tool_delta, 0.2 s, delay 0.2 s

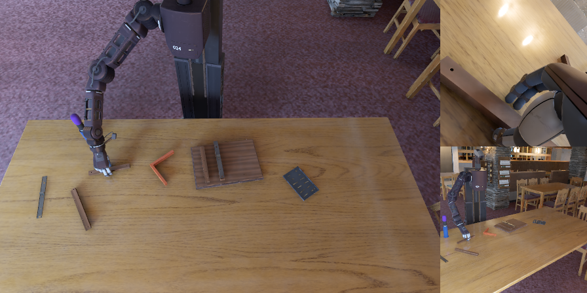R -504 1167 588, 0 100 0, 22 0 -97, 32, tips 13 17 105, 20 62 105, 5 62 105, -8 33 55, -18 33 50. Base. Camera 1180, 1 85 52, 100 -2 0

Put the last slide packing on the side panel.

R500500505500500500499t500500500i500500500m500500500r500500501l500500500
